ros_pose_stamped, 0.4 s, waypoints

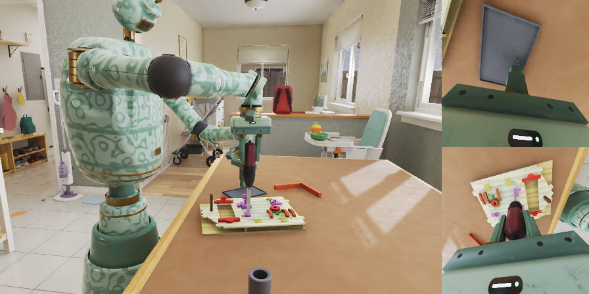R 496 -147 205, 0 1 -100, -96 -27 0, 34. L 460 113 30, 0 0 -100, -67 75 0, 0. Base. Camera 536 -992 410, -15 97 -20, 99 15 0
right_pose: {position: {x: 0.4957, y: -0.1470, z: 0.2050}, orientation: {x: -0.796, y: 0.606, z: 0.003, w: 0.004}}
right_gripper: {position: 0.0342}
left_pose: {position: {x: 0.4599, y: 0.1134, z: 0.0296}, orientation: {x: 0.357, y: -0.934, z: 0.001, w: 0.002}}
left_gripper: {position: 0.0000}
base: {forward: 0.0000, left: 0.0000, turn_left: 0.000}

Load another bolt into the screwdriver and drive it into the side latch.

right_pose: {position: {x: 0.4962, y: -0.1470, z: 0.2006}, orientation: {x: -0.795, y: 0.606, z: 0.005, w: 0.003}}
right_gripper: {position: 0.0244}
left_pose: {position: {x: 0.4604, y: 0.1134, z: 0.0293}, orientation: {x: 0.357, y: -0.934, z: 0.001, w: 0.002}}
